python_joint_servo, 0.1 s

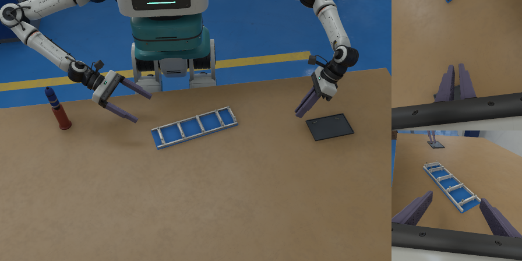R joints 64 73 -99 125 -43 10 -79, 391 -93 853, 33 84 -42, 93 -36 0, 109. L joints 13 81 -20 80 -68 77 -108, 411 481 815, 15 -47 -87, -98 4 -20, 11. Torso joints 314. Base. Camera 1350 150 1920, -62 -3 -78, 1 100 -5
right.servo_j([1.110, 1.277, -1.729, 2.178, -0.746, 0.179, -1.384])
right.gripper.move(0.109)
left.servo_j([0.223, 1.406, -0.347, 1.391, -1.186, 1.347, -1.885])
left.gripper.move(0.011)
torso.move(0.314)
base.move(0.000, 0.000, 0.000)

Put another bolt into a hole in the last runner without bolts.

right.servo_j([1.113, 1.277, -1.731, 2.178, -0.747, 0.179, -1.381])
left.servo_j([0.374, 1.354, -0.396, 1.307, -1.413, 1.467, -1.954])
left.gripper.move(0.014)
